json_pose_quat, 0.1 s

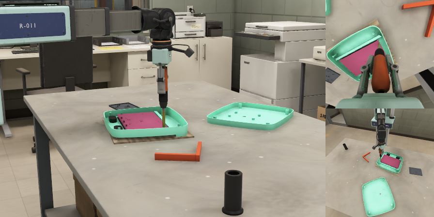R 688 179 171, 1 0 -100, -58 -81 -1, 30. Base. Camera 56 -1239 473, 40 89 -23, 91 -41 -1
{"arm": {"position": [0.688, 0.179, 0.171], "rotation": [0.002, -0.952, 0.307, -0.005], "gripper": 0.030}, "base": [0.000, 0.000, 0.000]}

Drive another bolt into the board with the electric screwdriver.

{"arm": {"position": [0.690, 0.181, 0.168], "rotation": [0.001, -0.952, 0.307, -0.004], "gripper": 0.020}}
